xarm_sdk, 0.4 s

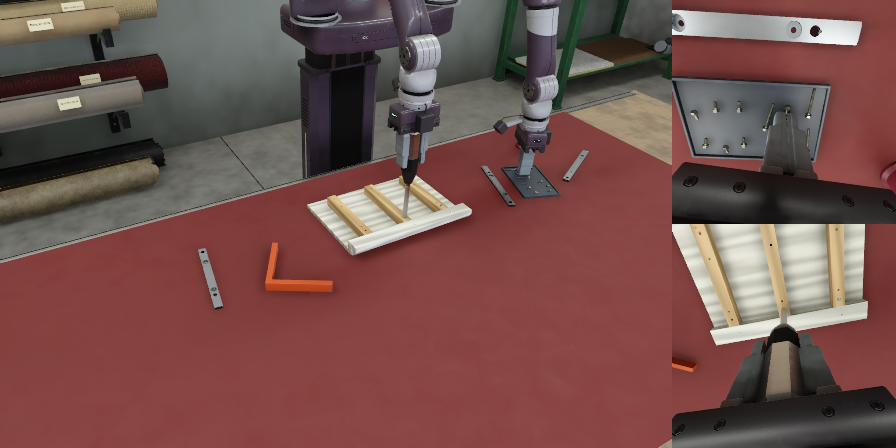R 530 -206 942, 1 0 -100, 0 100 0, 33. L 480 202 780, 1 2 -100, -89 46 0, 0. Base. Camera 1404 -870 1543, -71 40 -58, 48 88 1
right.set_servo_cartesian([529.8, -205.7, 942.4, -180.0, 0.6, 179.9])
right.set_gripper_position(301)
left.set_servo_cartesian([479.7, 202.3, 780.1, 179.8, 1.4, -117.1])
left.set_gripper_position(0)
base.move(0.0, 0.0, 0.0)

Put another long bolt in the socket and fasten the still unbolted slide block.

right.set_servo_cartesian([528.8, -205.7, 937.5, -180.1, 0.5, 179.9])
right.set_gripper_position(2)
left.set_servo_cartesian([477.3, 200.7, 783.0, 179.7, 11.8, -117.2])
left.set_gripper_position(72)
base.move(0.0, 0.2, 0.0)
